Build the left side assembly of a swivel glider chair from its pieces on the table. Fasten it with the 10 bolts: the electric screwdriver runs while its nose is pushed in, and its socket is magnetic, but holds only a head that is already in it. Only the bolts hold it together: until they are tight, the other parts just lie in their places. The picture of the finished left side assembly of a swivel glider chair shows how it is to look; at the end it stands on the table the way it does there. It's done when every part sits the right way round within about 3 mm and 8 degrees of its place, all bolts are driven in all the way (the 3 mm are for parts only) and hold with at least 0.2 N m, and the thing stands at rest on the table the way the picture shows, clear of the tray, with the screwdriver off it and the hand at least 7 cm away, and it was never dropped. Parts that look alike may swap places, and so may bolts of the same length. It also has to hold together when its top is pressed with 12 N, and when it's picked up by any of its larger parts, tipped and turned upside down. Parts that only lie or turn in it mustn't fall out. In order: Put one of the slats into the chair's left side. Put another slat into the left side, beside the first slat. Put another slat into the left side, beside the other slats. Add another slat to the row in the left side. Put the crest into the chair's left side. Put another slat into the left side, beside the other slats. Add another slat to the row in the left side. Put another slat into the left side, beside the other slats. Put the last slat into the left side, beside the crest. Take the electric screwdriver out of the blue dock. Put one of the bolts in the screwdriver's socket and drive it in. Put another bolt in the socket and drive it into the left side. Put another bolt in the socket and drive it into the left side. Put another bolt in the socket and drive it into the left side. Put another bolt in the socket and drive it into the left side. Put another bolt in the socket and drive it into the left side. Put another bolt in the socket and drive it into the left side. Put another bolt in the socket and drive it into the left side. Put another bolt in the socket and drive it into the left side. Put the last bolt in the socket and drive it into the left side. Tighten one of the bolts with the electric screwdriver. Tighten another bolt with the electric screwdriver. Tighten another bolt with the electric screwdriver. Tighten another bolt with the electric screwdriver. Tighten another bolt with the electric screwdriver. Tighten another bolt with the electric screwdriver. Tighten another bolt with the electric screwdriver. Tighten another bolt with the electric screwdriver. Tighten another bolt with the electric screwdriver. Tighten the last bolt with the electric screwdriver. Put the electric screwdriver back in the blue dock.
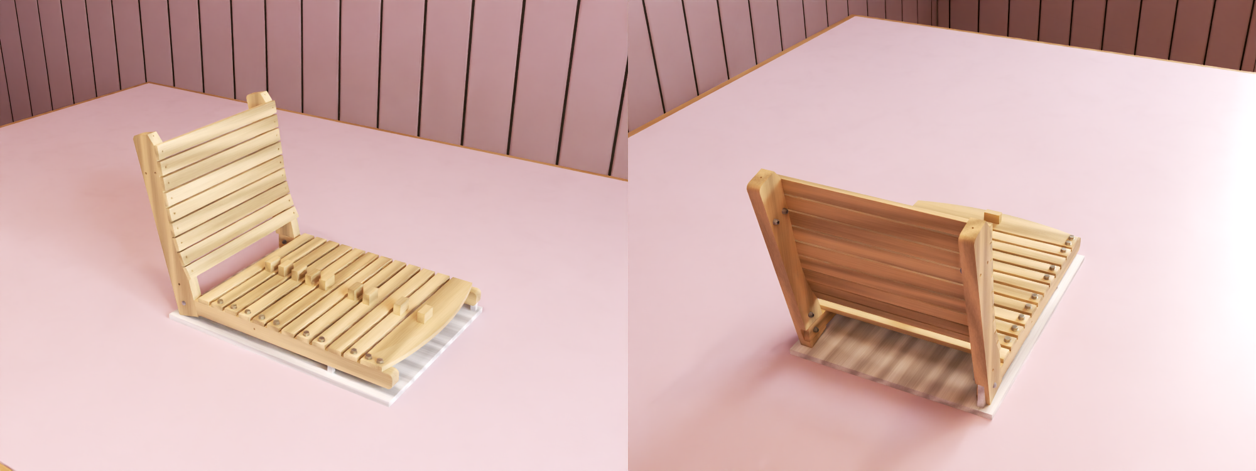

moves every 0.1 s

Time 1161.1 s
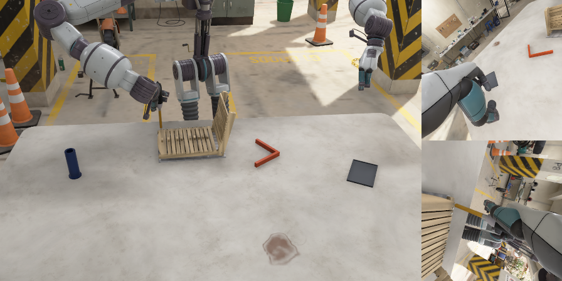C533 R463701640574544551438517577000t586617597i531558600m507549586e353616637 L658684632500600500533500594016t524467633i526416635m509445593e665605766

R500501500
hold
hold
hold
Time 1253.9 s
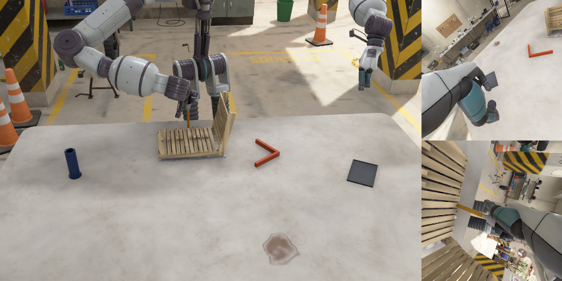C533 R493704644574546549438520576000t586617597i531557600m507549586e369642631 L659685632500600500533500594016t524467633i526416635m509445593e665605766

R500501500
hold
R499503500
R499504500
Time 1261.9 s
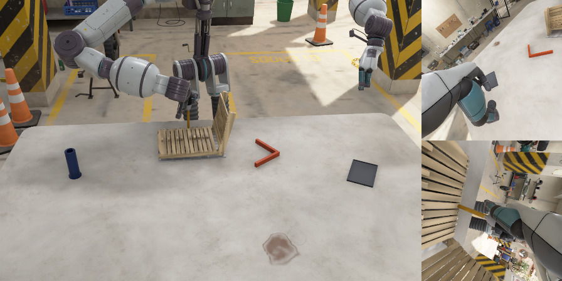C533 R493706644574547549438520576000t586617598i531557600m507549586e369643631 L659684632500600500533500594016t524467633i526416635m509445593e665605766

R500497500
R504499500501500503500
R509504501500500508500
R514506501499500512500
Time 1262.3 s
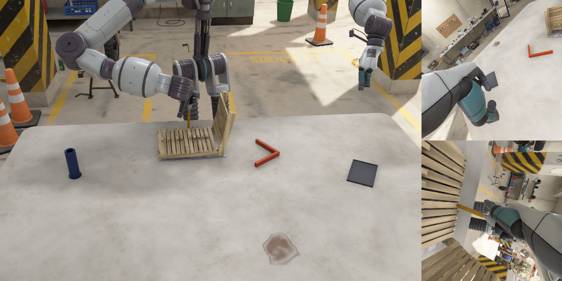C533 R495706644571551549437517575000t586617597i531557600m507549586e372645629 L658684632500600500533500594016t524467633i526416635m509445593e665605766

R516508501499501515500
R516510501498501516500
R516511502498500516500
R515512502498500516500
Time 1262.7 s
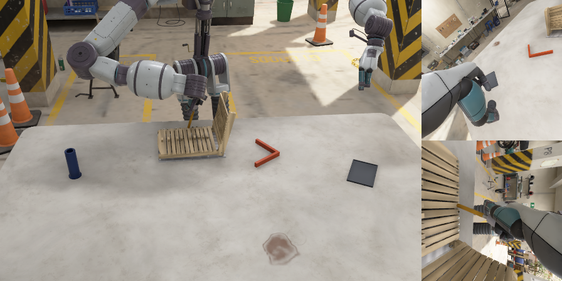C533 R501710645558567547435504576000t586617597i531557600m507549586e383653624 L659684632500600500533500594016t524467633i526416635m509445593e665605766

R515512502498500516500
R511506502499500511500
R505499502
R503492501
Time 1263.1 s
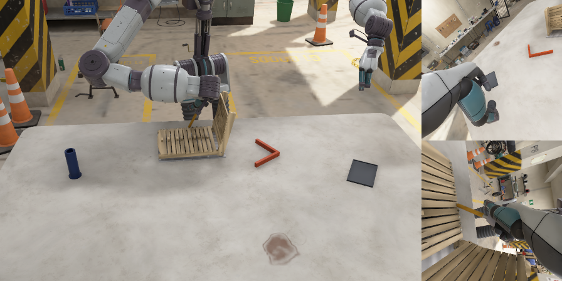C533 R505713645546576545435494576000t586617597i531557600m507549586e393658620 L659685632500600500533500594016t524467633i526416635m509445593e665605766

R503489501500500499500
R501487500501500496500
R497487499501500493500
R490486499501500489500
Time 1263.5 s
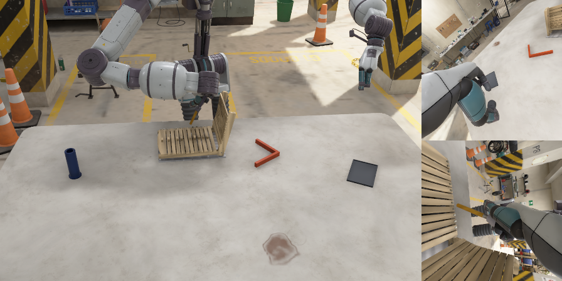C533 R505708645550573546435497576000t586617597i531557600m507549586e391656620 L659684632500600500533500594016t524467633i526416635m509445593e665605766

R485485499502500484500
R482486498502500482500
R483488497502500483500
R484490497502500483500
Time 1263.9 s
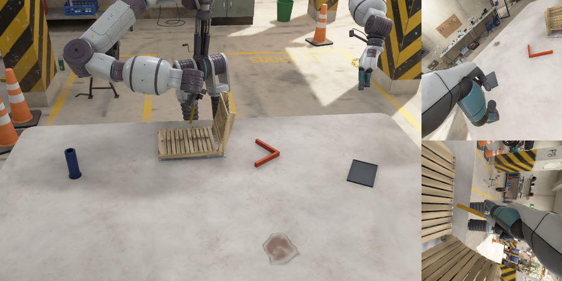C533 R499701645567557548436512576000t586617597i531557600m507549586e377648626 L658684632500600500533500594016t524467633i526416635m509445593e665605766

R486493497502500484500
R492499498501500490500
R500506500
R503508501500500500500
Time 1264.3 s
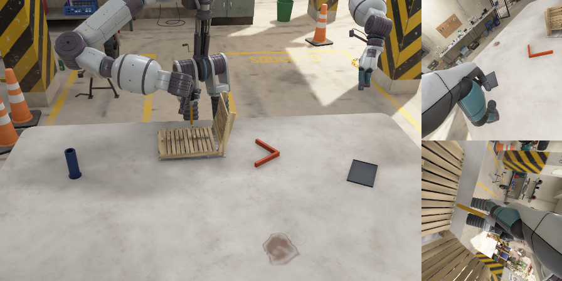C533 R496700644575545549438520576000t586617597i531557600m507549586e370644630 L658684632500600500533500594016t524467633i526416635m509445593e665605766

R502506500
R500503500
R499502501
hold
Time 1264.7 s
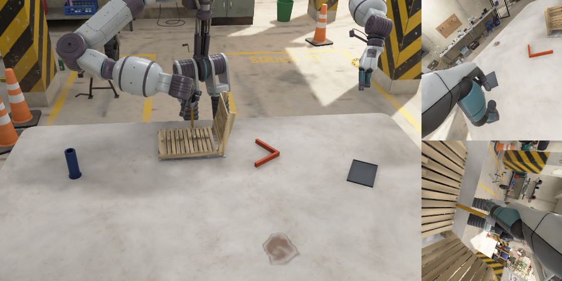C533 R497702644575545549438520576000t586617597i531557600m507549586e371645630 L659684632500600500533500594016t524467633i526416635m509445593e665605766

hold
hold
hold
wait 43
R500500500
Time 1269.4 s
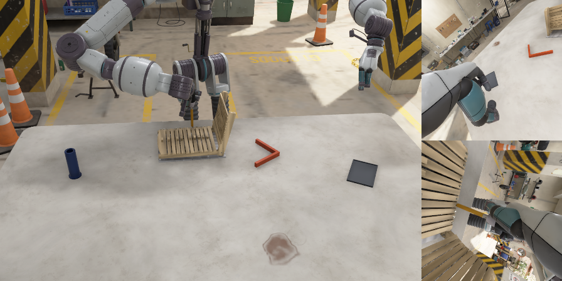C533 R497702644575545549438520576000t586617597i531557600m507549586e371645630 L659684632500600500533500594016t524467633i526416635m509445593e665605766

R501502500
hold
R501502500
hold
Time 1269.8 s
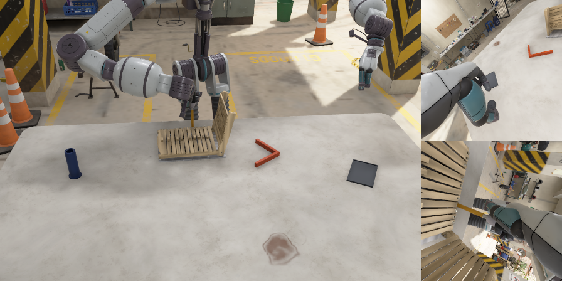C533 R497703644575545549438520576000t586617597i531557600m507549586e371646630 L659684632500600500533500594016t524467633i526416635m509445593e665605766

R500501501
hold
hold
hold
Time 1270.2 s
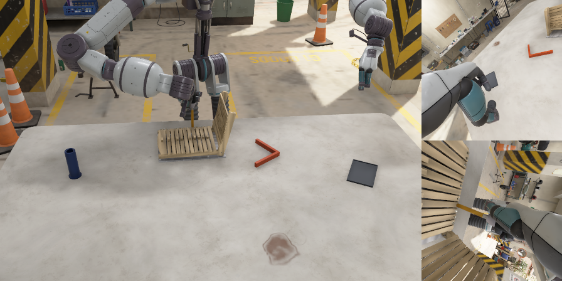C533 R497704645574545549438520576000t586617597i531557600m507549586e371646630 L659685632500600500533500594016t524467633i526416635m509445593e665605766

R500501500
hold
R500501500
R500502500
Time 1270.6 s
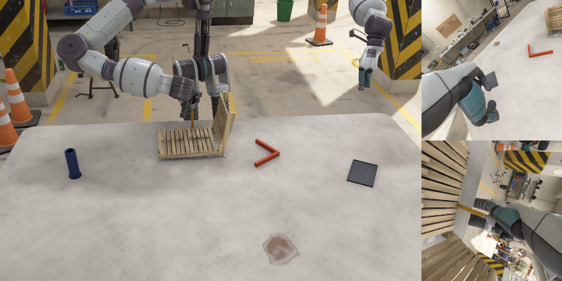C533 R497704644575545549438520576000t586617597i531557600m507549586e371646630 L659684632500600500533500594016t524467633i526416635m509445593e665605766

R500503500
R500504500
R499505500
R499505500
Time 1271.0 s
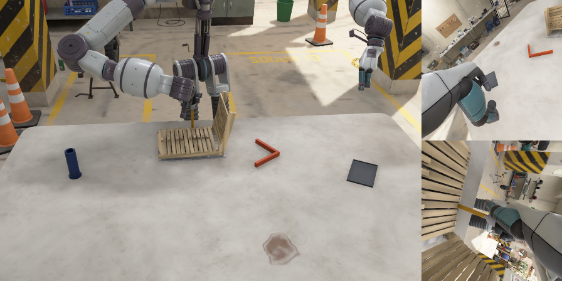C533 R497705645574546549438520576000t586617597i531557600m507549586e372646630 L659685632500600500533500594016t524467633i526416635m509445593e665605766

hold
Ri501499495
hold
hold
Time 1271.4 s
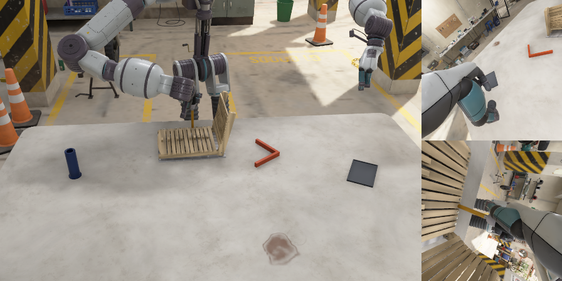C533 R497705645574546549438520576000t586617597i532556600m507549586e372647630 L659685632500600500533500594016t524467633i526416635m509445593e665605766

Ri500499494
hold
R499503499
R500503499
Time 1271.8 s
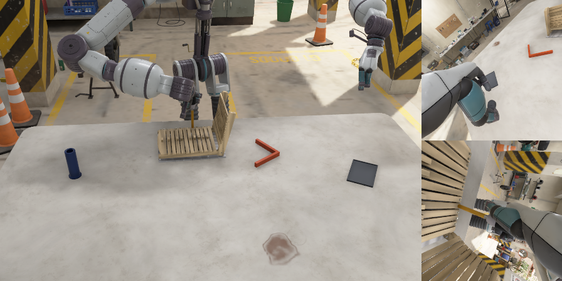C533 R497706645574546549438520576000t586617597i531556600m507549586e372647630 L659685632500600500533500594016t524467633i526416635m509445593e665605766

hold
hold
hold
hold
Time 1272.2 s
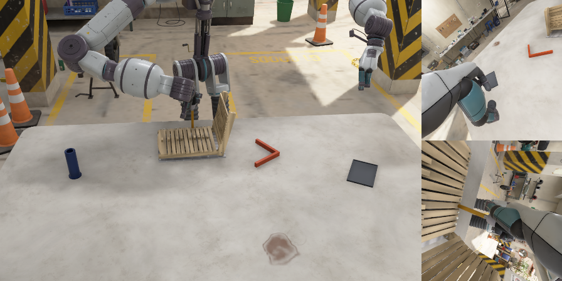C533 R497706644574546549438520576000t586617597i531556600m507549586e372647630 L659685632500600500533500594016t524467633i526416635m509445593e665605766

hold
hold
hold
hold
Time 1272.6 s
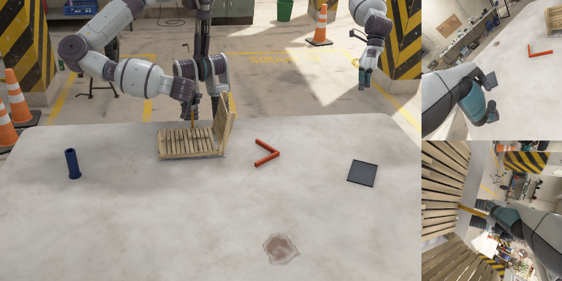C533 R497706644574546549438520575000t586617597i531556600m507549586e372647630 L659684632500600500533500594016t524467633i526416635m509445593e665605766

hold
hold
hold
hold
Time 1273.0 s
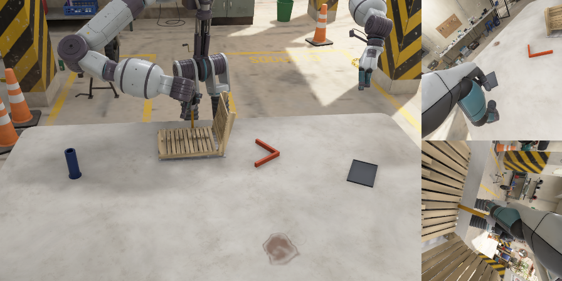C533 R497706644574546549438520576000t586617597i531556600m507549586e372647630 L659684632500600500533500594016t524467633i526416635m509445593e665605766

hold
hold
hold
hold
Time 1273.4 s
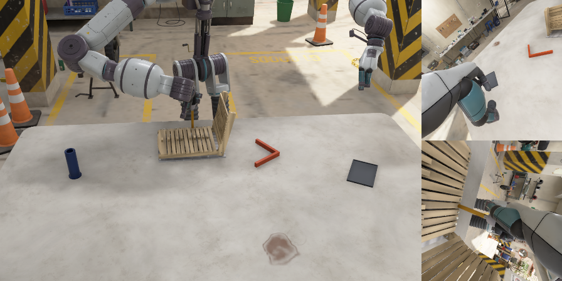C533 R497706644574546548438520576000t586617597i531556600m507549586e372647630 L659684632500600500533500594016t524467633i526416635m509445593e665605766

hold
hold
hold
hold
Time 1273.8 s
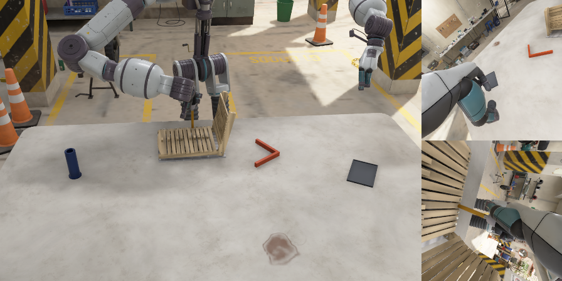C533 R497706644574546548438520576000t586617597i531556600m507549586e372647630 L659684632500600500533500594016t524467633i526416635m509445593e665605766

hold
hold
hold
hold
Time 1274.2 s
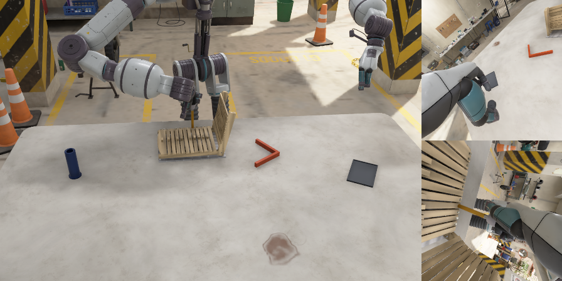C533 R497706644574546548438520576000t586617597i531556600m507549586e372647630 L659684632500600500533500594016t524467633i526416635m509445593e665605766

hold
hold
hold
hold
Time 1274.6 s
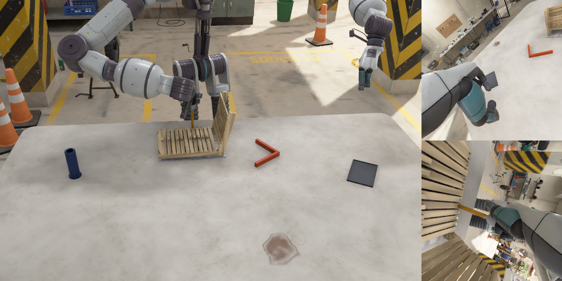C533 R497706644574546548438520576000t586617597i531556600m507549586e372647630 L659684632500600500533500594016t524467633i526416635m509445593e665605766

hold
hold
hold
R499501499
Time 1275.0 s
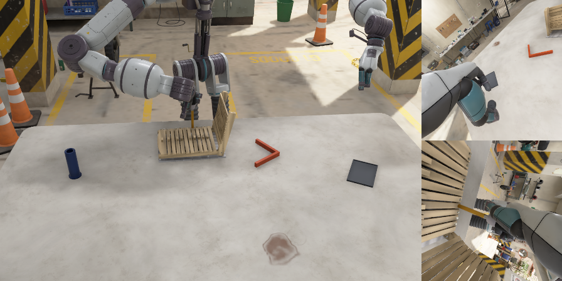C533 R497706644574546548438520576000t586617597i531556600m507549586e372647630 L659684632500600500533500594016t524467633i526416635m509445593e665605766

R499499499
R502499500500500501500
R507502502498500506500
R511506503496500510500
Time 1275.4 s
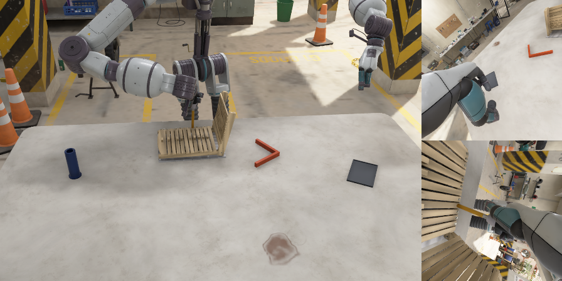C533 R499706645571552547437518575000t586617597i531556600m507549586e373648629 L658684632500600500533500594016t524467633i526416635m509445593e665605766

R514508504495500513500
R515509505495500515500
R516510505494500515500
R515511505494500515500
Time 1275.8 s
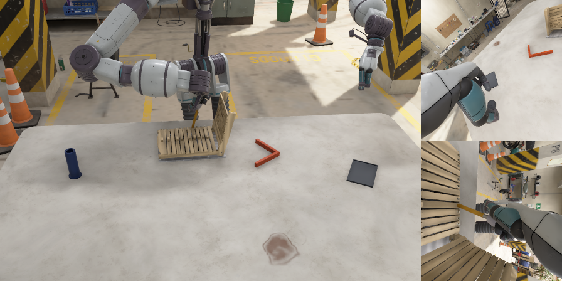C533 R505710647558569542434510574000t586617597i531556600m507549586e384654624 L659684632500600500533500594016t524467633i526416635m509445593e665605766

R514511506494500515500
R512508506495500512500
R507501503497500506500
R502495502
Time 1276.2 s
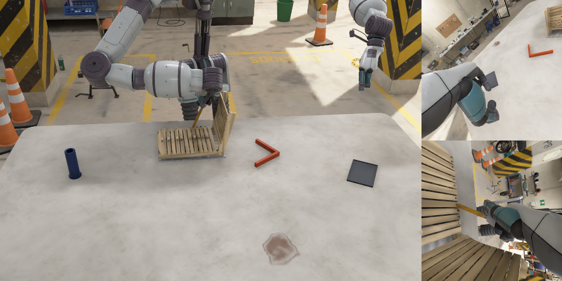C533 R509713648548579538433505574000t586617597i531556600m507549586e394660620 L659684632500600500533500594016t524467633i526416635m509445593e665605766

R501490502
R503488502
R506486502
R506485502
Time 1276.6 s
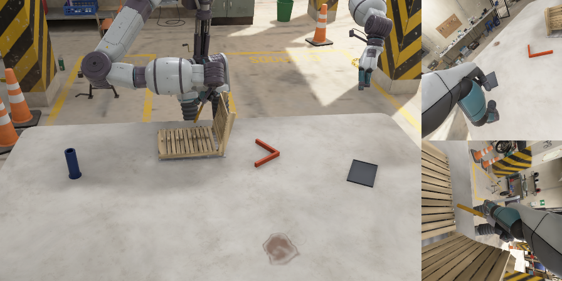C533 R510708649548579538433505574000t586617597i531556600m507549586e395659619 L658684632500600500533500594016t524467633i526416635m509445593e665605766

R505486502
R503490502
R501495501
hold
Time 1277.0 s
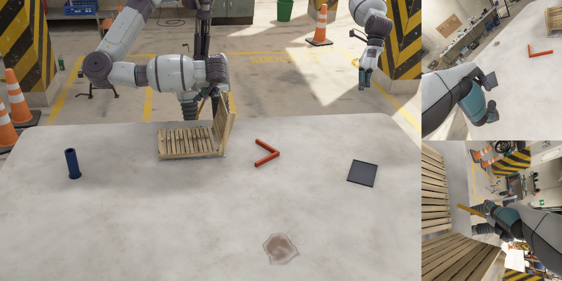C533 R511704650548579538433505574000t586617597i531556600m507549586e397659618 L659684632500600500533500594016t524467633i526416635m509445593e665605766

hold
hold
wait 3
R499497500500499498500
R499493499501499496500
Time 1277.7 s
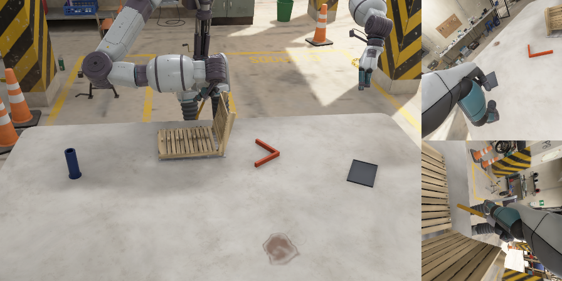C533 R511704650549579538433505574000t586617597i531556600m507549586e396659618 L659684632500600500533500594016t524467633i526416635m509445593e665605766

R495490497503500492500
R490490495505500488500
R485491495506500486500
R484491495506501485500
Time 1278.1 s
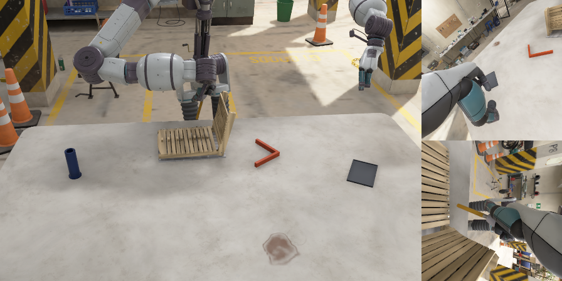C533 R509700648559569543434511574000t586617597i531556600m507549586e386654622 L659685632500600500533500594016t524467633i526416635m509445593e665605766

R484492495506501485500
R484494494505500485500
R487499494504500488500
R491504495503500492500
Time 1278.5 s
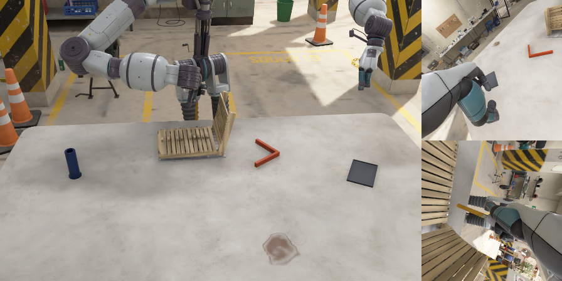C533 R502697646573549547438520576000t586617597i531556600m507549586e374648628 L658684632500600500533500594016t524467633i526416635m509445593e665605766

R496509497502500496500
R499512498
R501510499
R500505500
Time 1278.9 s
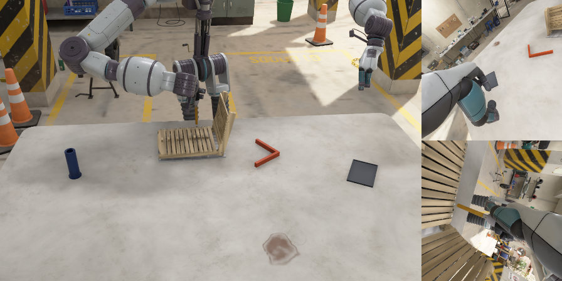C533 R501701645575544549439521576000t586617597i531556600m507549586e374649630 L659684632500600500533500594016t524467633i526416635m509445593e665605766

R500503500
R500503500
hold
hold
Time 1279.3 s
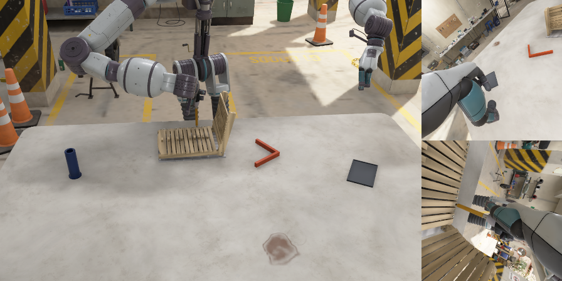C533 R501702645575545548439521576000t586617597i531556600m507549586e374649630 L659684632500600500533500594016t524467633i526416635m509445593e665605766

hold
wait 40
R500502499
R500504499
R500503499e501499497
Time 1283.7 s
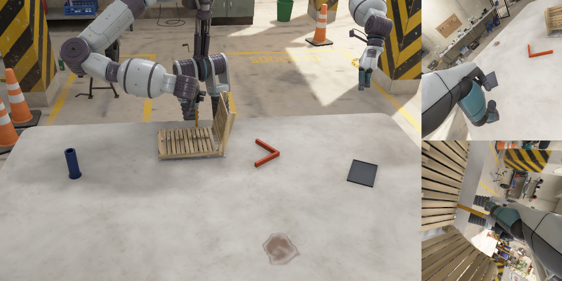C533 R501703645575545548439521576000t586617597i531556600m507549586e374649630 L659684632500600500533500594016t524467633i526416635m509445593e665605766

hold
R500500500
hold
R500501499
